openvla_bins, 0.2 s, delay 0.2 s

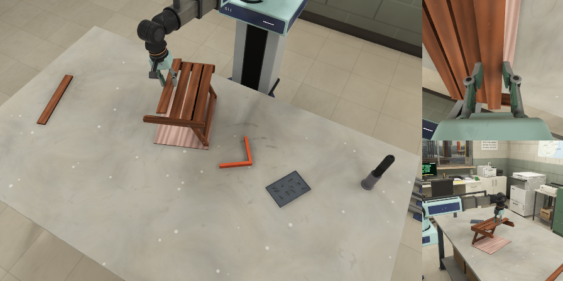R -165 -228 1296, 16 59 79, -98 -2 21, 36. Base. Camera 1177, 0 -55 -83

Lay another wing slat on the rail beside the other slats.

128 131 130 126 127 127 66 128 128 128
